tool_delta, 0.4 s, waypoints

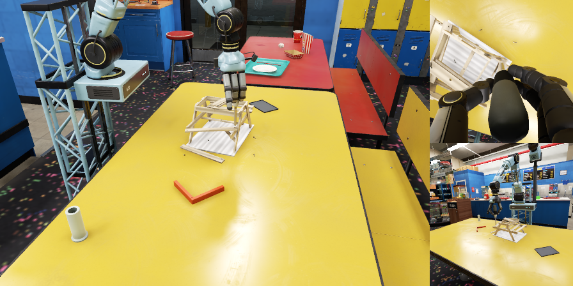R 65 477 1222, 6 100 0, 15 -1 -99, 24, tips 0 -21 175, 30 20 177, 0 27 178, -30 95 176. Base. Camera 729, 0 49 87, 100 1 0

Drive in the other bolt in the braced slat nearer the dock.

R505493499496498578485t500523490i500481492m500478492 B500500500
